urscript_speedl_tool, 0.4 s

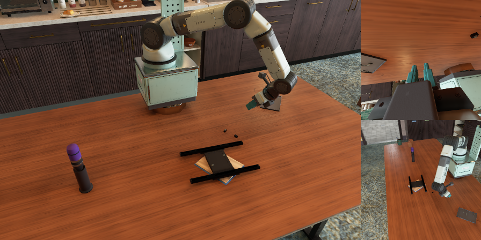R 327 670 1016, -38 80 47, -81 -3 -59, 18. Camera 1505, 0 59 80, 100 1 0

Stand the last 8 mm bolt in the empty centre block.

speedl(in_tool([0.002, -0.056, 0.000, 0.40, 0.17, 0.57]), a=5)
rq_move(195)
